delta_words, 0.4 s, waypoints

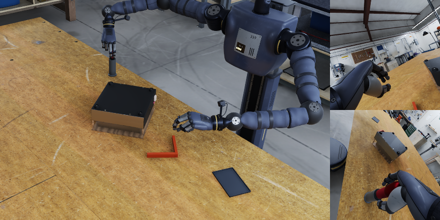R -224 1015 2083, 0 100 6, 13 5 -99, 42, tips 15 17 124, 23 74 125, 6 75 125, -10 42 58, -22 41 53. L 113 964 1345, -75 65 9, 65 72 24, 9, tips 15 -35 124, 23 -59 125, 6 -59 125, -10 -40 66, -21 -39 59. Base. Camera 1152, 4 55 84, 100 -6 0

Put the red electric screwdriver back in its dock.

R right 0 tipaway 0 open 28t500487500i500515501m500514501r500498506l501499506 L right 0 open 1t500500500i500500500m500500500r500499499l500500500 B500500500
